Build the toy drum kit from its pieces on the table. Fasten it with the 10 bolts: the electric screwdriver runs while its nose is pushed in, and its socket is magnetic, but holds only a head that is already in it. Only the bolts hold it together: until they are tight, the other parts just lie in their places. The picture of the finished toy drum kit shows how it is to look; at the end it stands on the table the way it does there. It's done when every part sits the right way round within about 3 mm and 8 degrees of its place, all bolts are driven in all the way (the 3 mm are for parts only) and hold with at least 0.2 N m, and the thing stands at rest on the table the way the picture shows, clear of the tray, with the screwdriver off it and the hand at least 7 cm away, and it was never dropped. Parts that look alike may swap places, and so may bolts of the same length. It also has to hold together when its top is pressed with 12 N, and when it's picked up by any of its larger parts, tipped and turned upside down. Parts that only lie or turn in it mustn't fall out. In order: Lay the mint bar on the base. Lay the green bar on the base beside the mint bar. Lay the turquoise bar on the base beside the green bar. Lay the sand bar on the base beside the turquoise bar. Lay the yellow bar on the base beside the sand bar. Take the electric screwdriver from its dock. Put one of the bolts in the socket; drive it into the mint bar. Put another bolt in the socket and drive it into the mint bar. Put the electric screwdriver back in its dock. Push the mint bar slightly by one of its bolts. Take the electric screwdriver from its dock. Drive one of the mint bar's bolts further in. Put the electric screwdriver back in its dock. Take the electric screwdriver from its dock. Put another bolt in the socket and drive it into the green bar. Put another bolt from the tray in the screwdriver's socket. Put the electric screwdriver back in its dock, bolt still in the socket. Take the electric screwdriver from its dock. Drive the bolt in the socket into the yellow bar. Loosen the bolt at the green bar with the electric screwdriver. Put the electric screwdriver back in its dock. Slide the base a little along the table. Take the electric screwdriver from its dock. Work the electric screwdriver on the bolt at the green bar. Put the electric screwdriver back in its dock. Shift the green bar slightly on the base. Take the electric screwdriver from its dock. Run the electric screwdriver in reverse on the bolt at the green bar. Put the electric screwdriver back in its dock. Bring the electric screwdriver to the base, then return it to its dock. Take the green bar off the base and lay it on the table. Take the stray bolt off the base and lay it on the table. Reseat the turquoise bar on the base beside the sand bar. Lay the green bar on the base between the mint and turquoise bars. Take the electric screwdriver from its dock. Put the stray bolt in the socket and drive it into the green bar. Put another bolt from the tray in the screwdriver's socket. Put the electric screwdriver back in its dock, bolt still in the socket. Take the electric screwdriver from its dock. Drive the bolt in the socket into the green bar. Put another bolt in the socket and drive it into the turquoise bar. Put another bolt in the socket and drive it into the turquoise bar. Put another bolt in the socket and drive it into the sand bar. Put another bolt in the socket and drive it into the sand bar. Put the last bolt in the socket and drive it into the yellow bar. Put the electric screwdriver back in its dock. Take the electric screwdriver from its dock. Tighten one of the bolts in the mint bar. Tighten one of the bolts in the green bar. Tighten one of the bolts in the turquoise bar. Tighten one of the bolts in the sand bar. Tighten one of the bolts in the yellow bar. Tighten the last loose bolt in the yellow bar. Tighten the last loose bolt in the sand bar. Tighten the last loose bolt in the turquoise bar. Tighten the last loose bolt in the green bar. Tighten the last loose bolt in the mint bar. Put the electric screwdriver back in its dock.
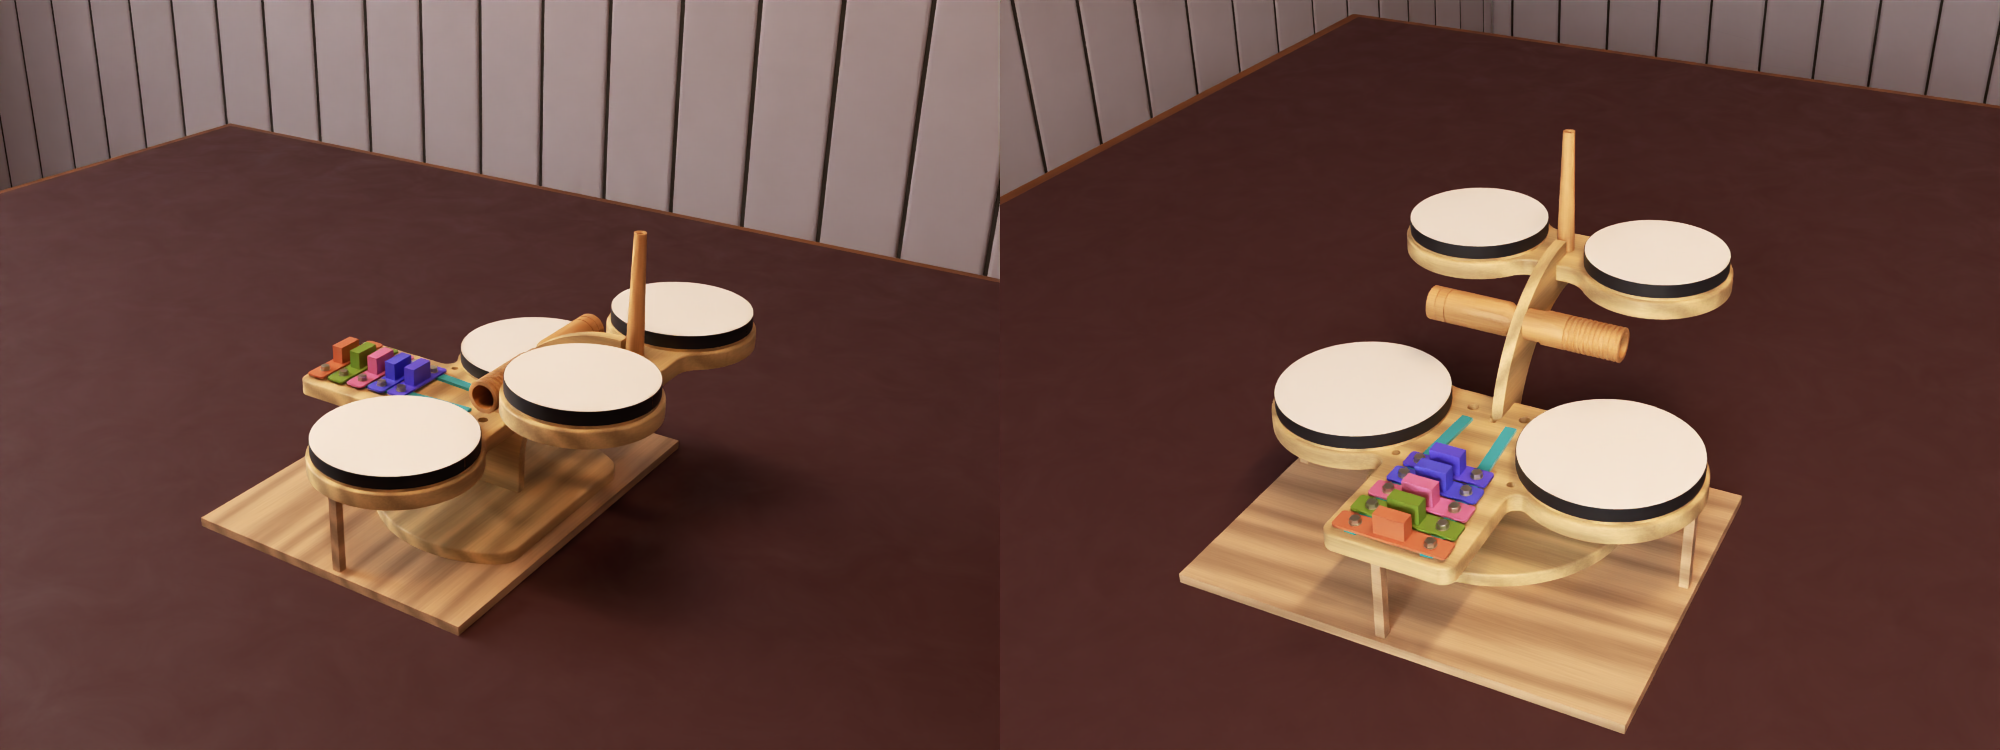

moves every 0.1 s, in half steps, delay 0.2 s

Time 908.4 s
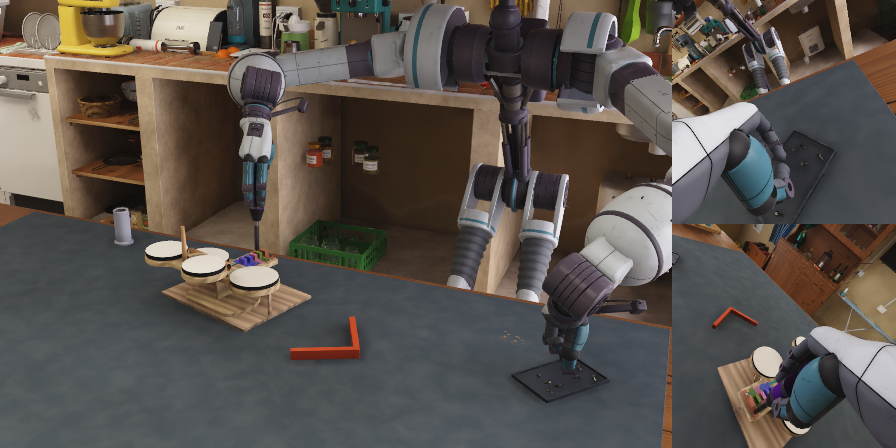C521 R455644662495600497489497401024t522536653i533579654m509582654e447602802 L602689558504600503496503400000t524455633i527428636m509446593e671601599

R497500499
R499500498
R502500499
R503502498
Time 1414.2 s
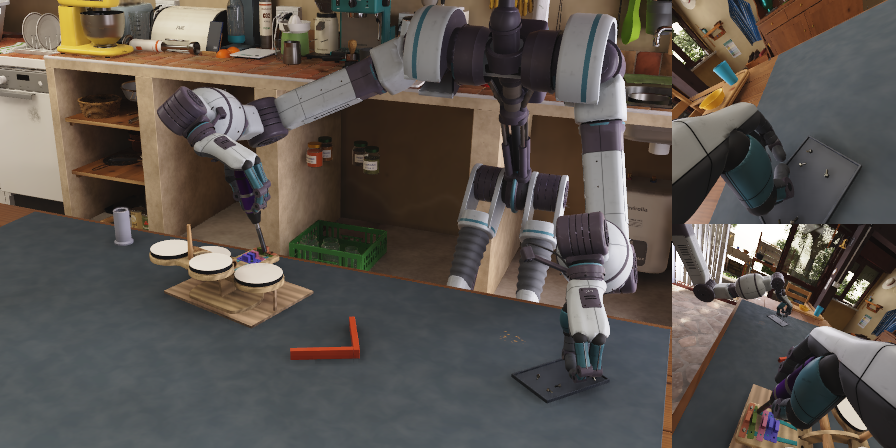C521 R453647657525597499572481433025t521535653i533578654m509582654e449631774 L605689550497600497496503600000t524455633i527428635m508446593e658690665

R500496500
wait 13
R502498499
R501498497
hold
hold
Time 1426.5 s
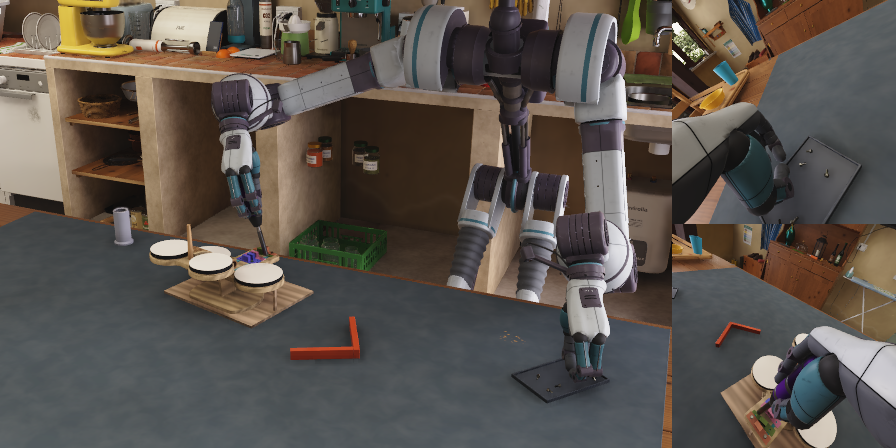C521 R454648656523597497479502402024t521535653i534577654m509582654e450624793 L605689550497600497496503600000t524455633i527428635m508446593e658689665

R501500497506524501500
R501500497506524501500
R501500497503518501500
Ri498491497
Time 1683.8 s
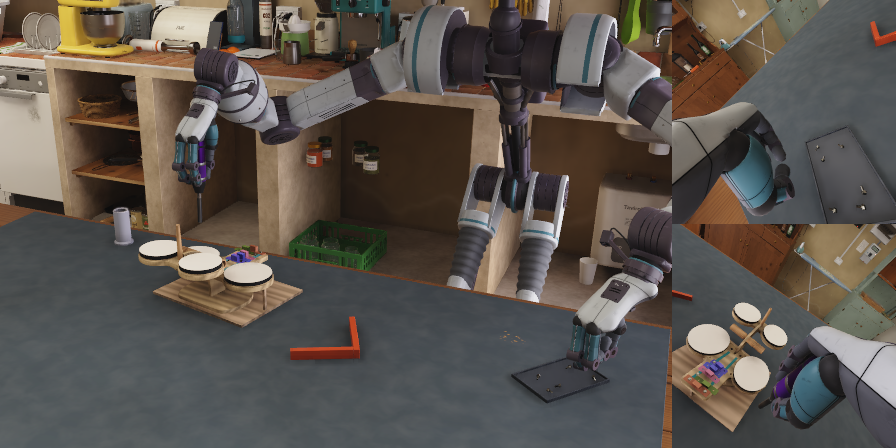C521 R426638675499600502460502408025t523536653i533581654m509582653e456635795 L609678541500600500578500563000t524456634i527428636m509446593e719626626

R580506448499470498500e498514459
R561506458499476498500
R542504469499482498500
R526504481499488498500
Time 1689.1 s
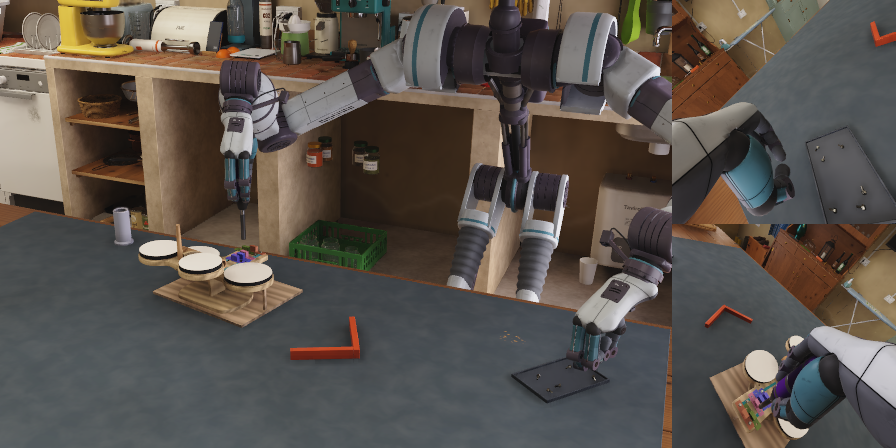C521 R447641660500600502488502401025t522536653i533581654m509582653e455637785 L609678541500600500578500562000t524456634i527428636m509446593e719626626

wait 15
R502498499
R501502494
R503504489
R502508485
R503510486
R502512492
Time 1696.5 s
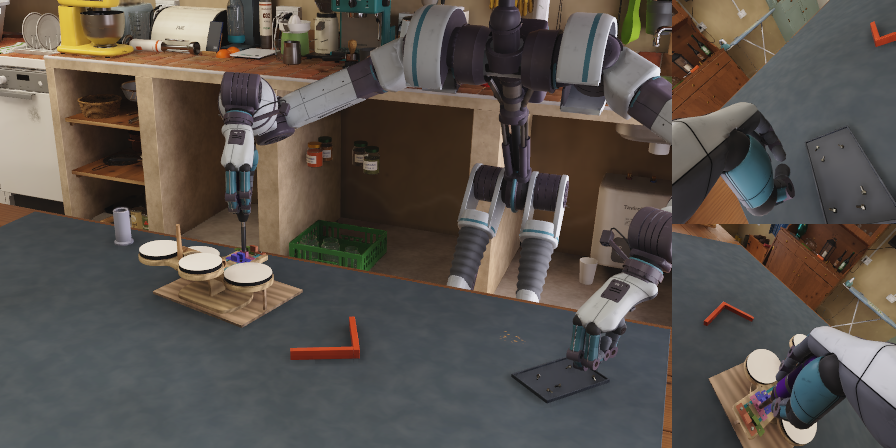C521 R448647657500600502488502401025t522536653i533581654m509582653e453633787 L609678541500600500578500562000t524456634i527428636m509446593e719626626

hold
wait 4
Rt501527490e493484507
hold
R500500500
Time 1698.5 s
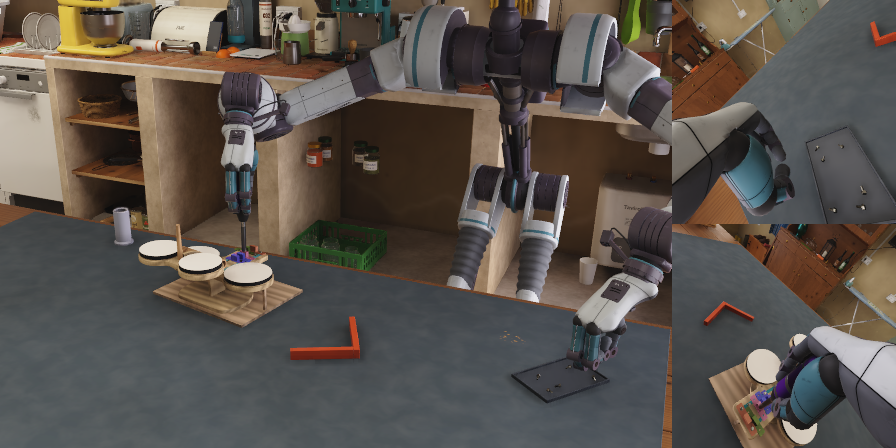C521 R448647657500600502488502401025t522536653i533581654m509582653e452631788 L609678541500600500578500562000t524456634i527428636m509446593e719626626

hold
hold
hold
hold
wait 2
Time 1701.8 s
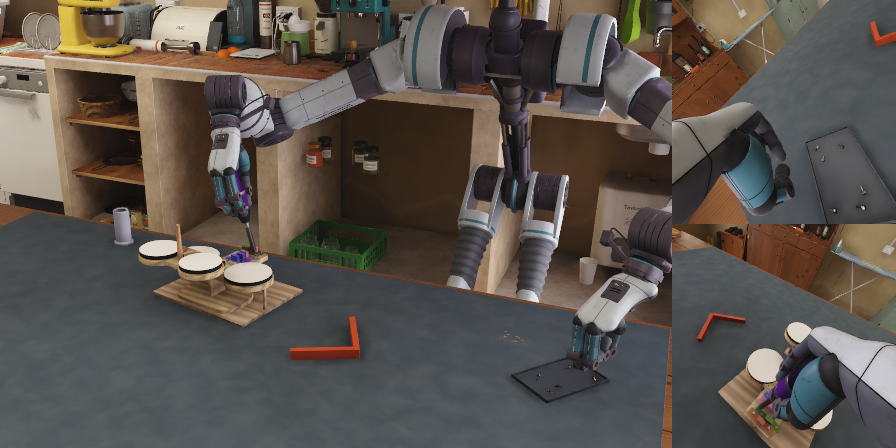C521 R447647657524597505470512405025t522536653i533581654m509582653e453634785 L609678541500600500578500562000t524456634i527428636m509446593e719626626

hold
hold
R502498499
hold
R502498499
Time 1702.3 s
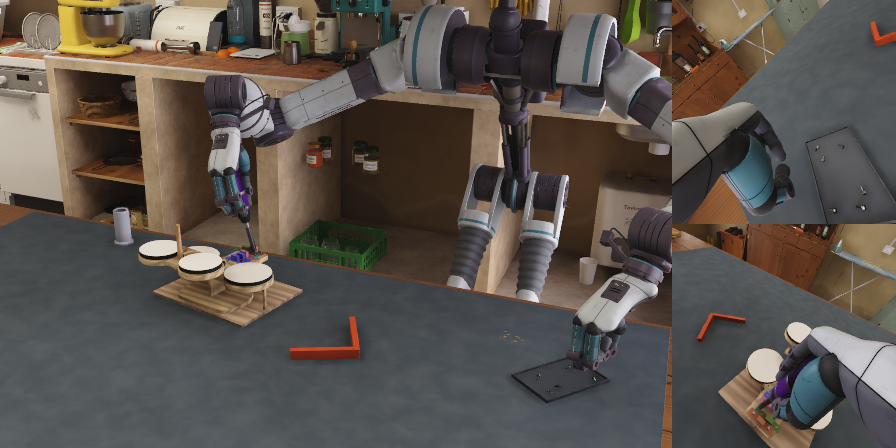C521 R447647657524597505470512405025t522536653i533581654m509582653e453634785 L609678541500600500578500562000t524456634i527428636m509446593e719626626

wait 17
R498498501
hold
hold
hold
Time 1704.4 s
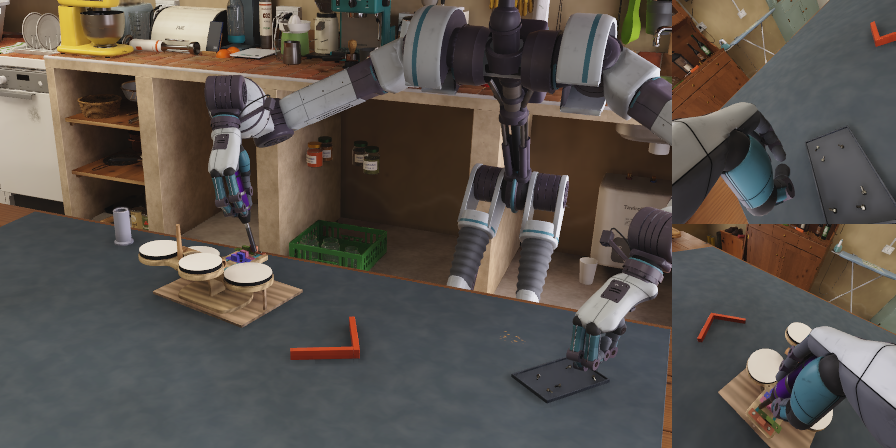C521 R447648657524597505470512405025t522536653i533581654m509582653e453634785 L609678541500600500578500562000t524456634i527428636m509446593e719626626

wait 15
R500498500
R500500500
R502502499t501527491
hold
R500500500i498489497
R500500500
hold
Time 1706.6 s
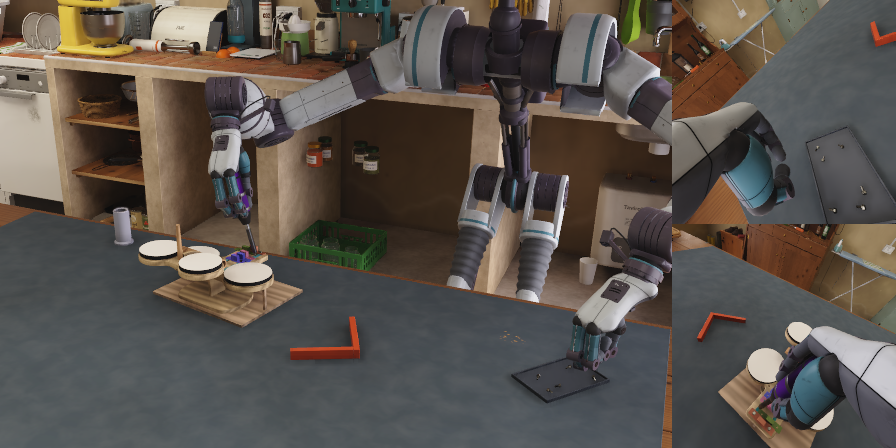C521 R447648657524597505470512405025t522536653i533581654m509582653e453634785 L609678540500600500578500563000t524456634i527428636m509446593e719626626

R501500502
R501500502
hold
hold
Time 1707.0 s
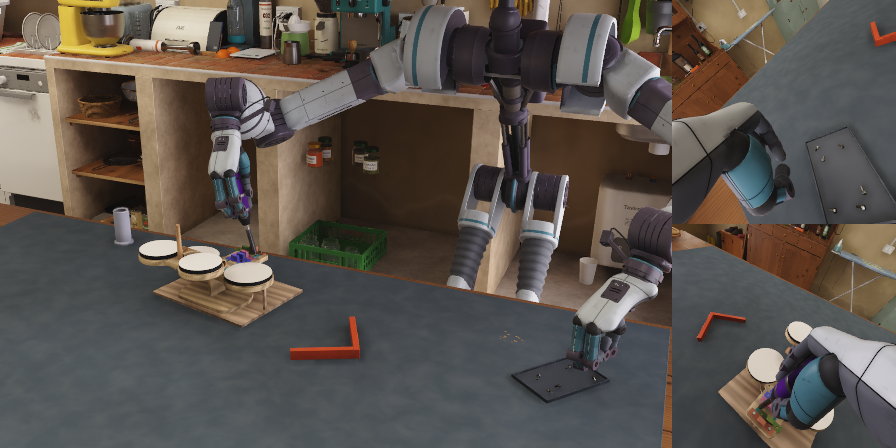C521 R447649657524597504470512405025t522536653i533581654m509582653e453634785 L609678540500600500578500562000t524456634i527428636m509446593e719626626

hold
hold
hold
hold
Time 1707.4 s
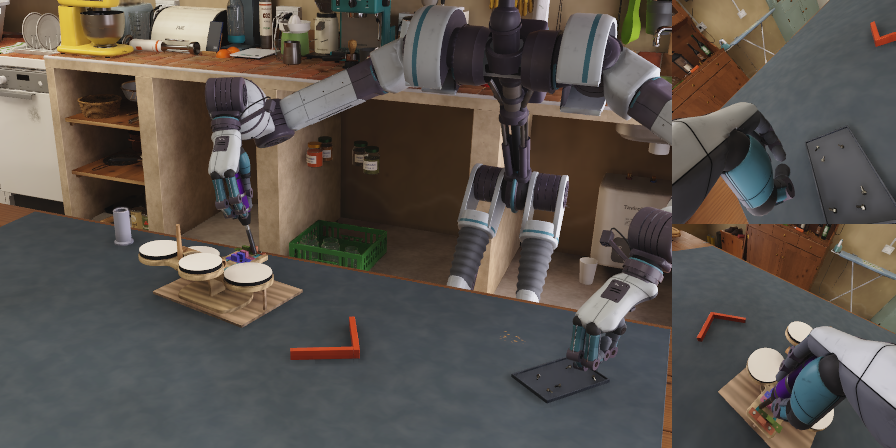C521 R447649657524597504470512405025t522536653i533581654m509582653e453634785 L609678541500600500578500562000t524456634i527428636m509446593e719626626

hold
R500500500
hold
R502502499
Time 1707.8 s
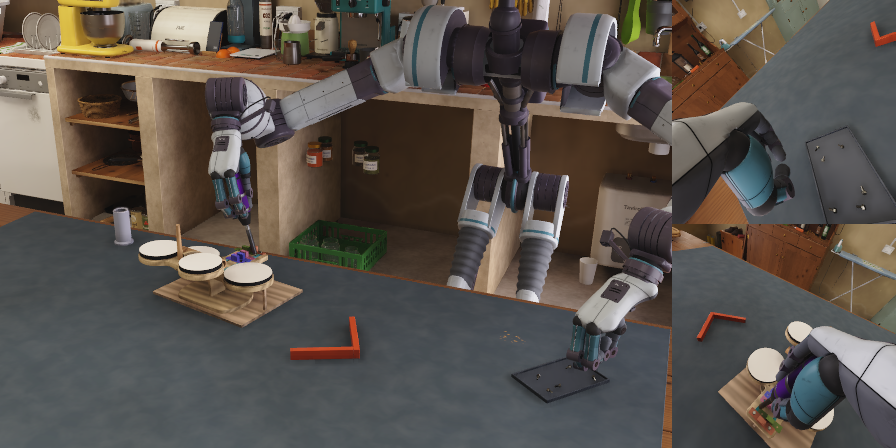C521 R447649657524597504470512405025t522536653i533581654m509582653e453634785 L609678541500600500578500562000t524456634i527428636m509446593e719626626

hold
R500500500
hold
hold
hold
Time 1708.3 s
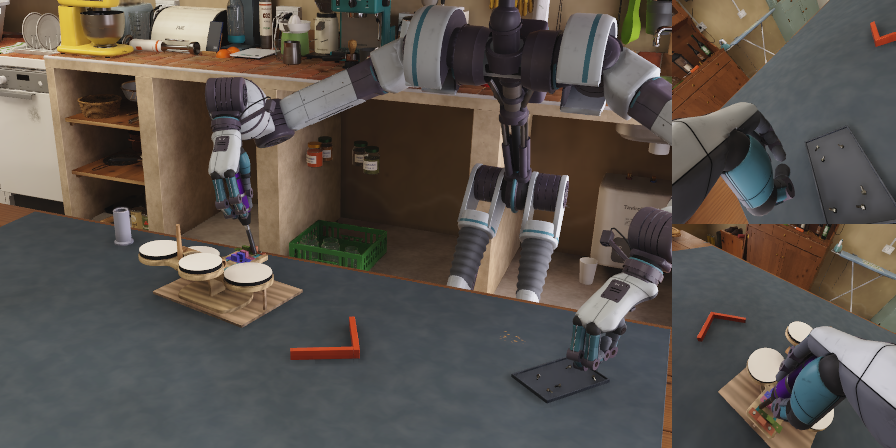C521 R447649657524597504470512405025t522536653i533581654m509582653e453634785 L609678541500600500578500562000t524456634i527428636m509446593e719626626

hold
hold
Re490472514
hold
hold
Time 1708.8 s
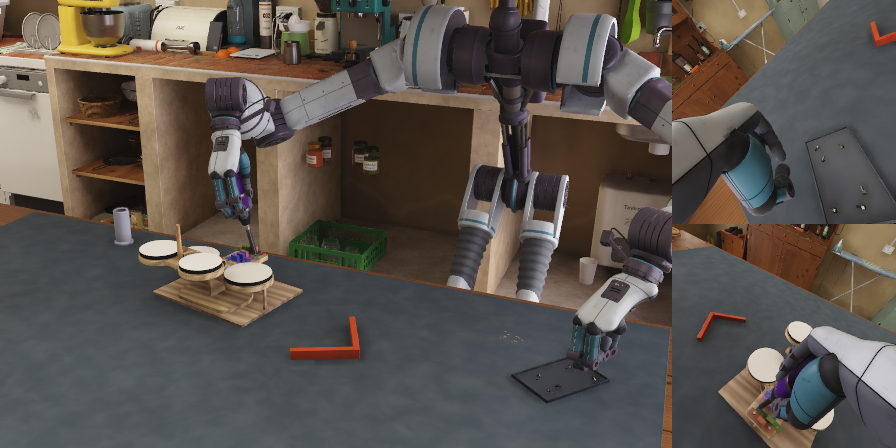C521 R447649657524597504470512405025t522536653i533581654m509582653e452632786 L609678541500600500578500562000t524456634i527428636m509446593e719626626

hold
hold
hold
hold
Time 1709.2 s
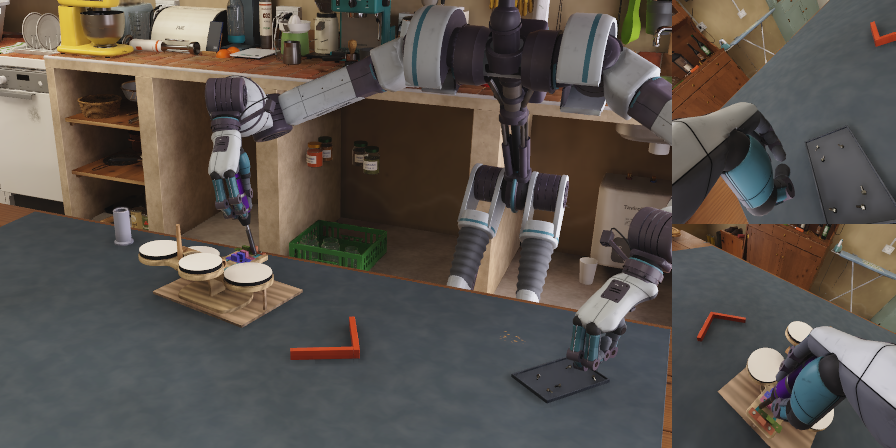C521 R447649657524597504470512405025t522536653i533581654m509582653e452631786 L609678541500600500578500562000t524456634i527428636m509446593e719626626

hold
hold
hold
hold
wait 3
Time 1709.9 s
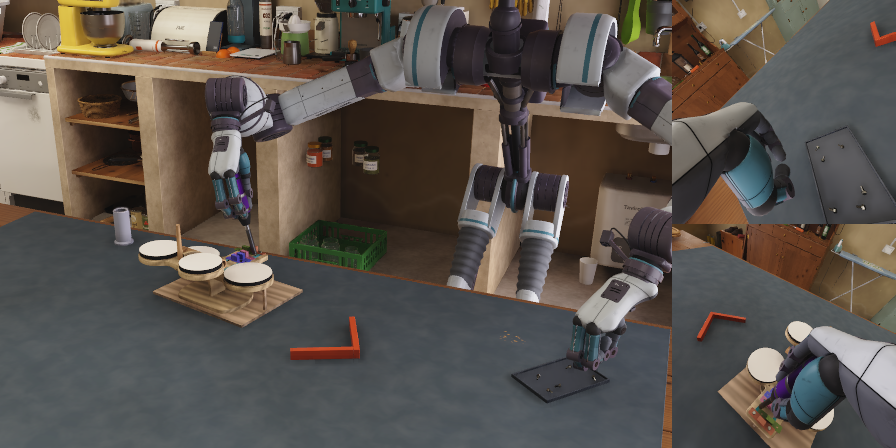C521 R447649657524597504470512405025t522536653i533581654m509582653e452631786 L609678541500600500578500562000t524456634i527428636m509446593e719626626

hold
hold
hold
hold
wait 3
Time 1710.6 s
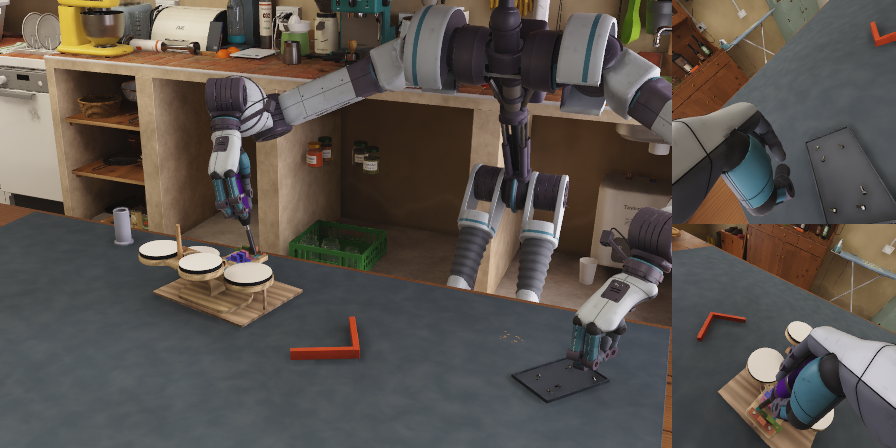C521 R447649657524597504470512405025t522536653i533581654m509582653e452631786 L609678541500600500578500563000t524456634i527428636m509446593e719626626

hold
hold
R502500499498496501500
R503500501497486499500
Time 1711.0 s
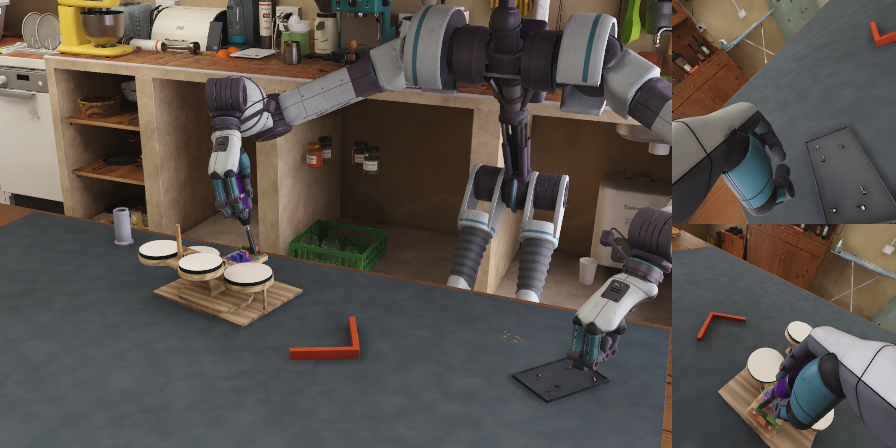C521 R447649657524597504470512405025t522536653i533581654m509582653e452631786 L609678541500600500578500563000t524456634i527428636m509446593e719626626

R501500502496478500500
R498500501496474500500
R498500501494474499500
R500500500494474499500
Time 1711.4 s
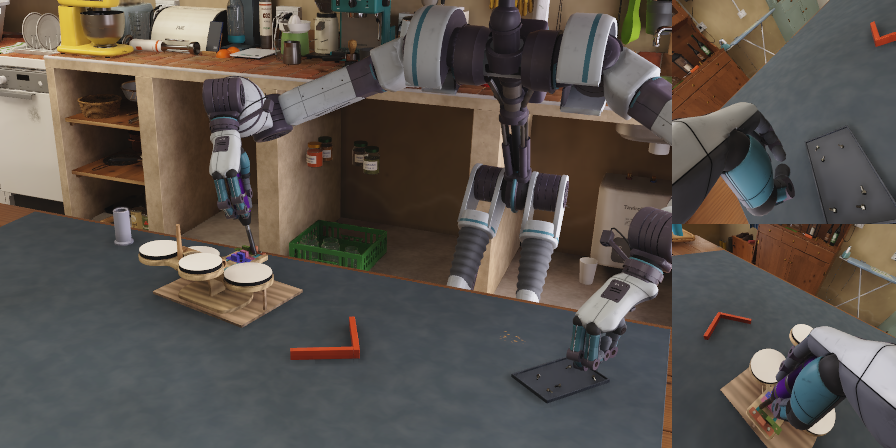C521 R447649657523597505481509402025t522536653i533581654m509582653e452631786 L609678541500600500578500562000t524456634i527428636m509446593e719626626

R500500500493474500500
R500500500494472501500
R500498500496474500500
R500498500494474499500
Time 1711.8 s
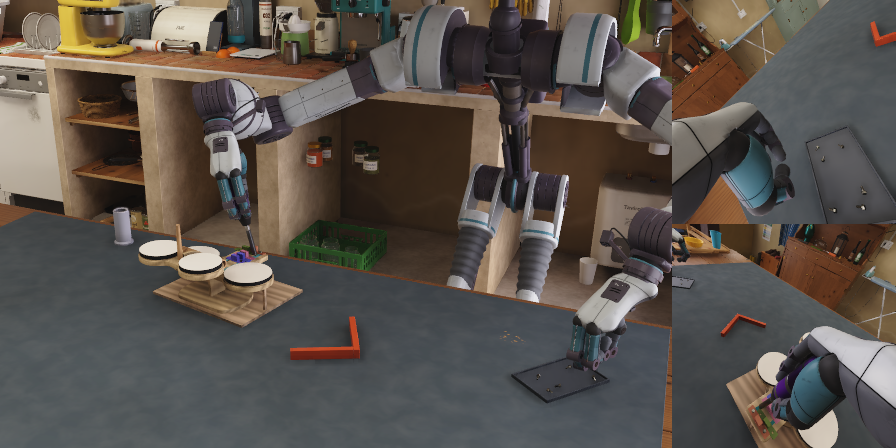C521 R447649657522597505503504400025t522536653i533581654m509582653e452633785 L609678541500600500578500562000t524456634i527428636m509446593e719626626

R502500499494474499500
R501502502496474500500
R501502502496474500500
R501502502494474499500
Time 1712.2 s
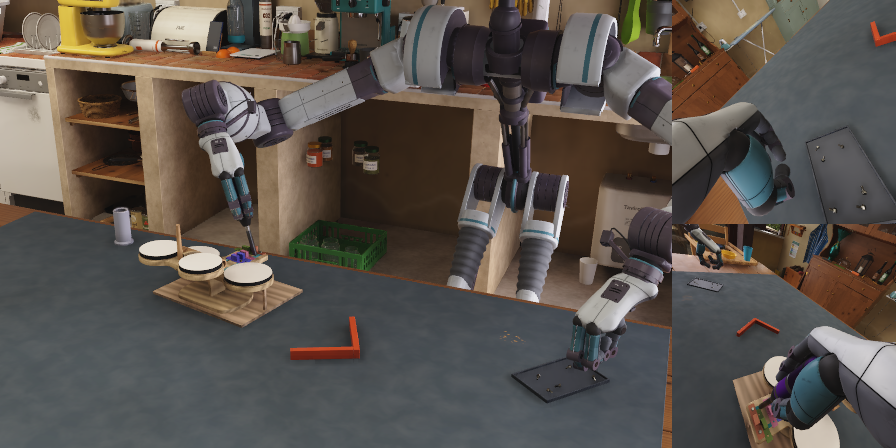C521 R447649657521598505519501402025t522536653i533581654m509582653e452634781 L609678541500600500578500562000t524456634i527428636m509446593e719626626

R501500502494472499500
R498500501496472500500
R499502498496474500500
R499500498496474500500
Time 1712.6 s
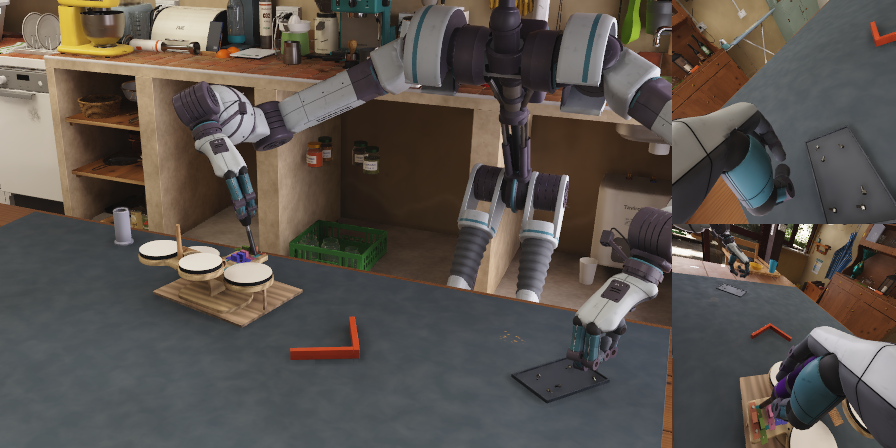C521 R447649657521598505538496408025t522536653i533581654m509582653e452635778 L609678541500600500578500563000t524456634i527428636m509446593e719626626

R500500500496474500500
R500500500494474499500
R502500499494474499500
R500500500496474500500
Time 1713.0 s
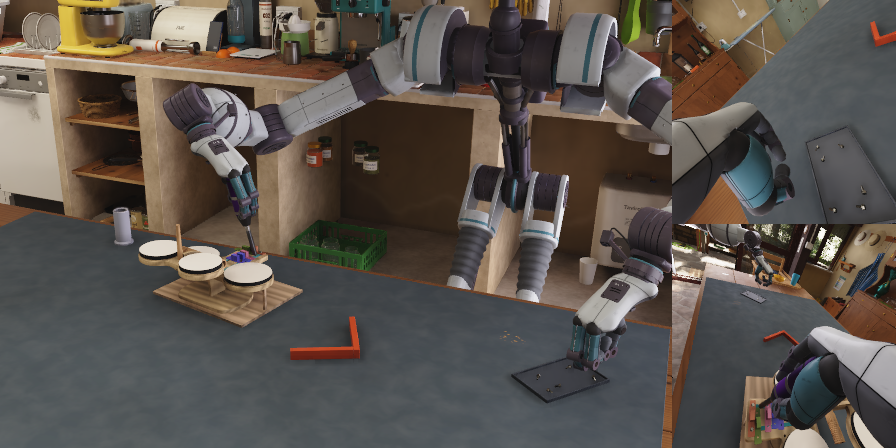C521 R447649657519598505555493417025t522536653i533581654m509582653e452636773 L609678541500600500578500563000t524456634i527428636m509446593e719626626

R501500502496474500500
R501500502496472500500
R500500500496476500500
hold
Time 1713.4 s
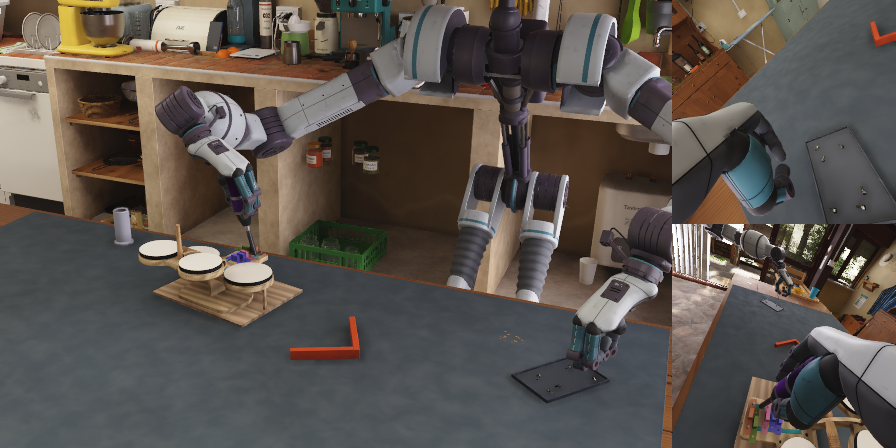C521 R447649657519598504571489431025t522536653i533581654m509582653e452637767 L609678541500600500578500563000t524456634i527428636m509446593e719626626

hold
R500498500
hold
hold
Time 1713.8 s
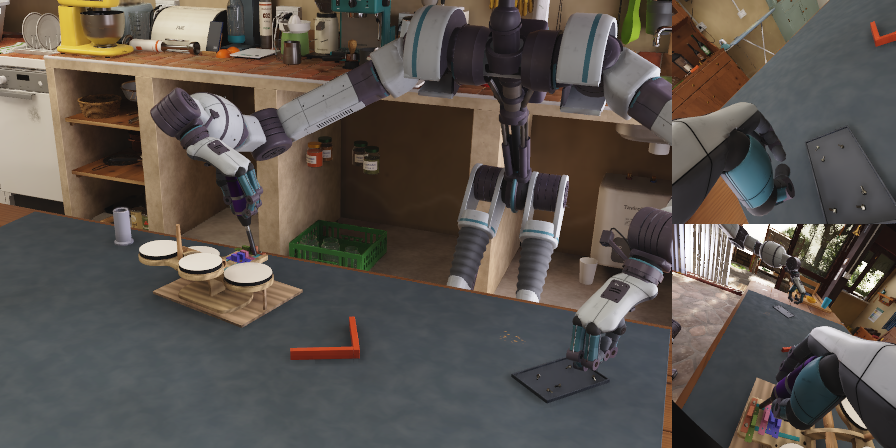C521 R447649657519598504575489435025t522536653i533581654m509582653e452637765 L609678541500600500578500563000t524456634i527428636m509446593e719626626

hold
hold
hold
hold
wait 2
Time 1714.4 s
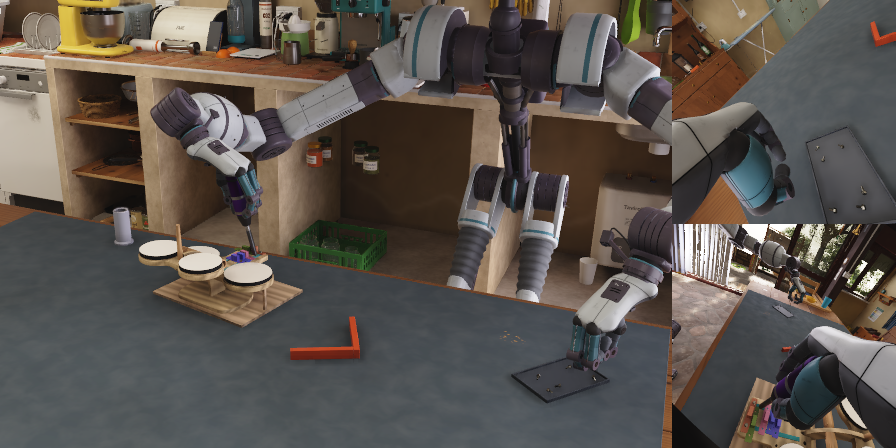C521 R447649657519598504575489435025t522536653i533581654m509582653e452637765 L609678541500600500578500563000t524456634i527428636m509446593e719626626

hold
hold
hold
hold
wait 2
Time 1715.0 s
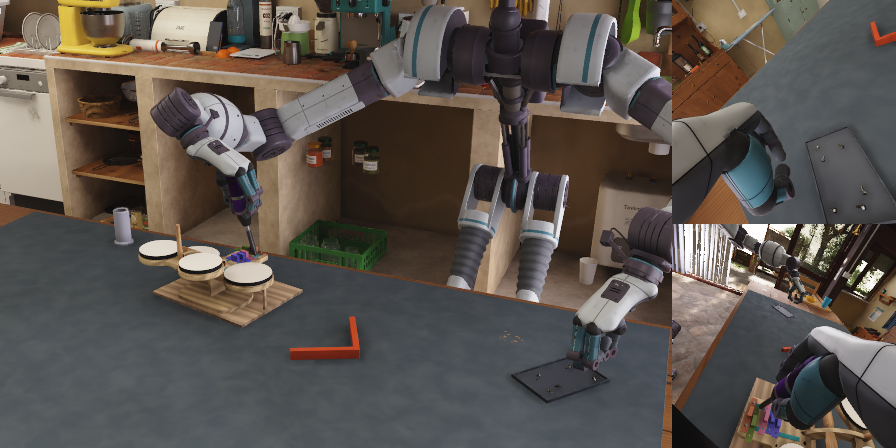C521 R447649657519598504575489435025t522536653i533581654m509582653e452637765 L609678541500600500578500563000t524456634i527428636m509446593e719626626

hold
hold
hold
hold
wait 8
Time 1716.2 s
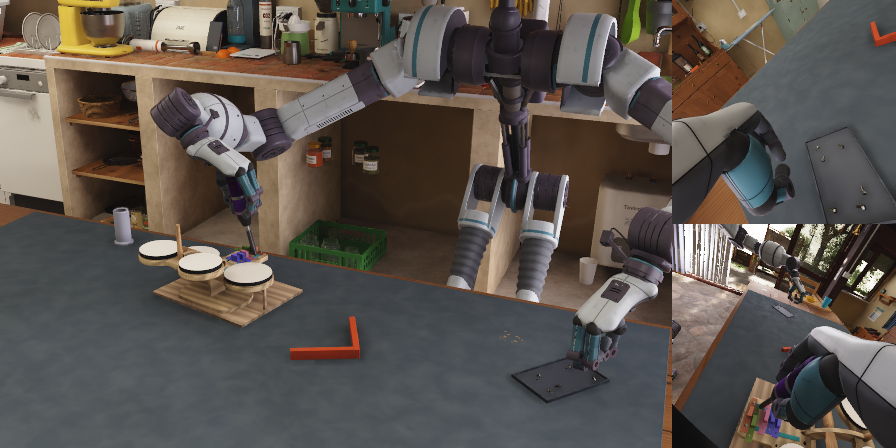C521 R447649657519598504575489435025t522536653i533581654m509582653e452637765 L609678541500600500578500562000t524456634i527428636m509446593e719626626

hold
hold
hold
hold
hold
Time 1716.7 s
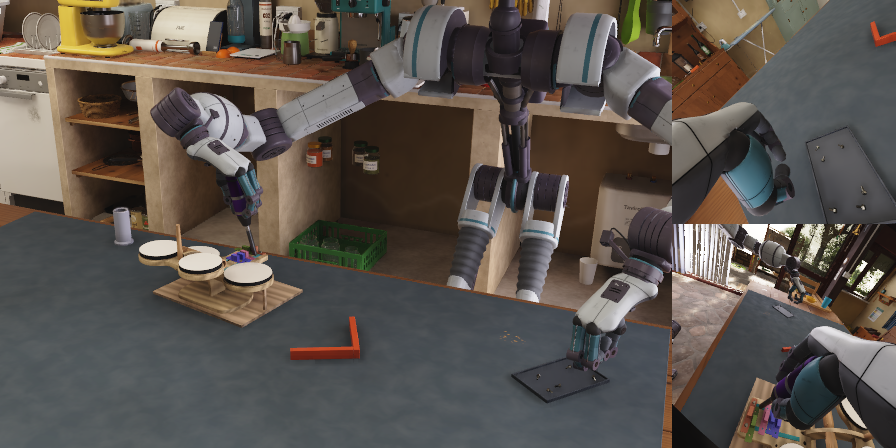C521 R447649657519598504575489435025t522536653i533581654m509582653e452637765 L609678541500600500578500562000t524456634i527428636m509446593e719626626

hold
hold
hold
hold
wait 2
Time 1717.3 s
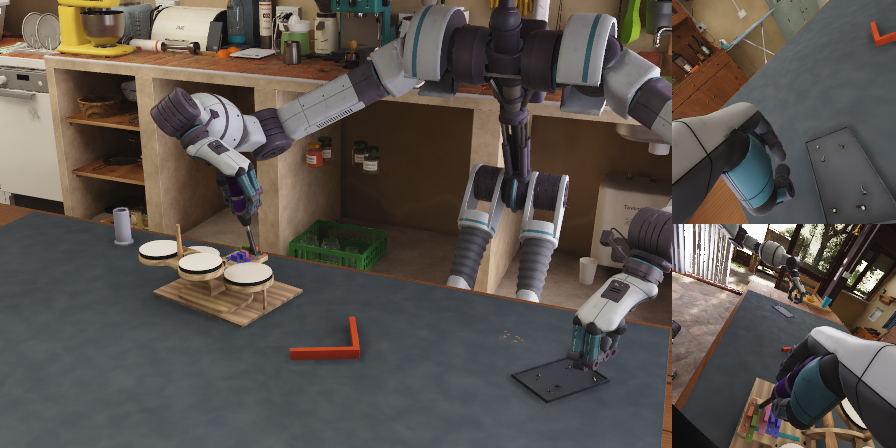C521 R447649657519598504575489435025t522536653i533581654m509582653e452637765 L609678541500600500578500562000t524456634i527428636m509446593e719626626

hold
hold
hold
hold
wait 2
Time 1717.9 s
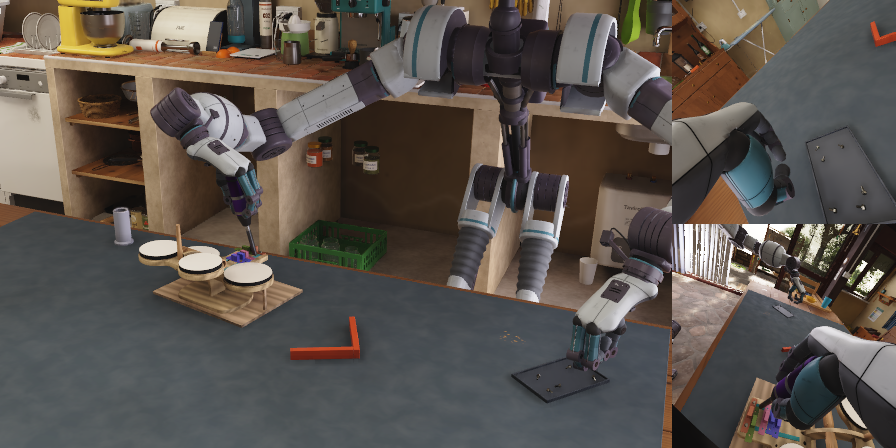C521 R447649657519598504575489435025t522536653i533581654m509582653e452637765 L609678541500600500578500562000t524456634i527428636m509446593e719626626

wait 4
R500496500
R500494500
hold
hold
Rt502528490
hold
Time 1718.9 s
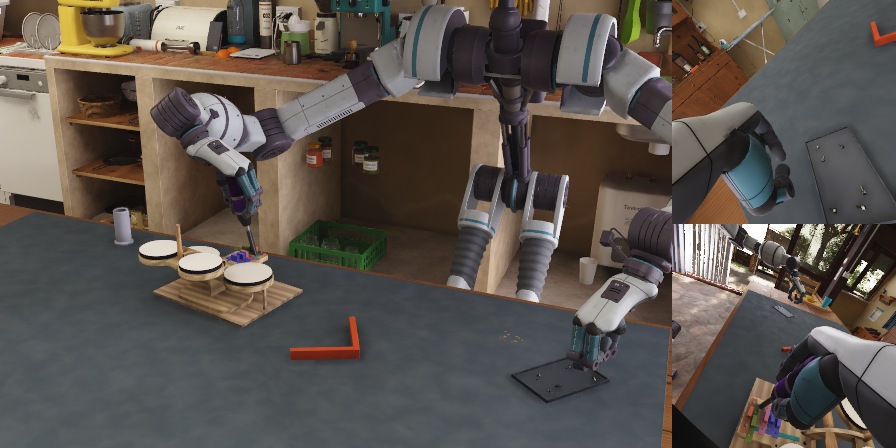C521 R447649657519598504575489435025t522536653i533581654m509582653e452637765 L609678540500600500578500562000t524456634i527428636m509446593e719626626

hold
hold
hold
hold
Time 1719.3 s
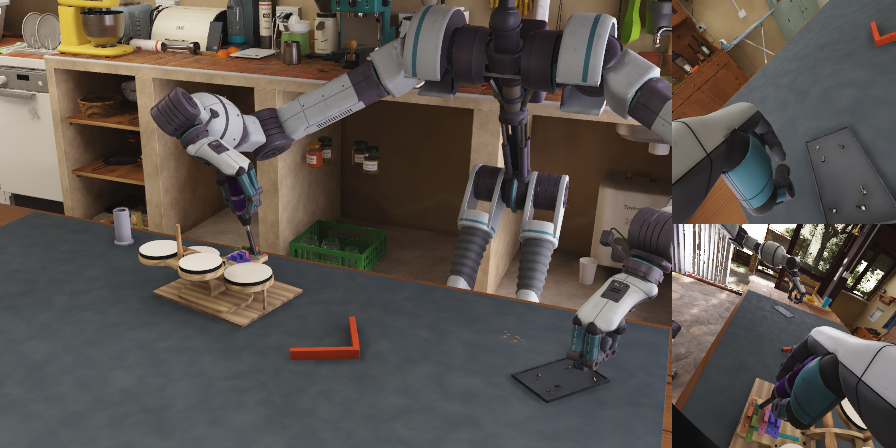C521 R447649657519598504575489435025t522536653i533581654m509582653e452637765 L609678540500600500578500562000t524456634i527428636m509446593e719626626

hold
hold
hold
hold
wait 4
